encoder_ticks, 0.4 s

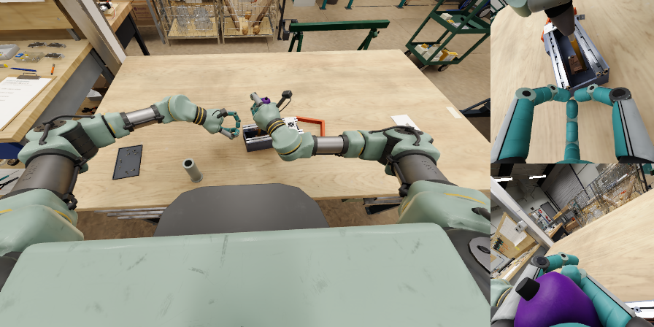R joints 60 37 -92 120 -13 -73 -87, 584 -54 186, 92 38 -1, 13 -36 -92, 11, tips 0 2 137, -13 -8 57, 19 -13 85. L joints 68 35 -89 90 -78 40 -146, 537 3 69, 10 -81 -58, -98 -17 7, 8, tips 0 12 133, 10 -6 133, -10 -6 132. Torso joints 322. Base. Camera 92 -3 579, 49 -2 -87, -5 -100 0
2735,2474,999,3410,1905,1218,1063,11,0,2,137,-13,-8,57,19,-13,85,2827,2449,1039,3070,1158,2504,382,8,0,12,133,10,-6,133,-10,-6,132,322,0,0,2048

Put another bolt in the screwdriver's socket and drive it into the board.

2747,2495,985,3401,1852,1303,1086,0,0,5,135,13,12,19,-21,0,22,2827,2449,1039,3070,1158,2504,382,7,0,11,133,10,-5,133,-10,-6,132,322,0,0,2048
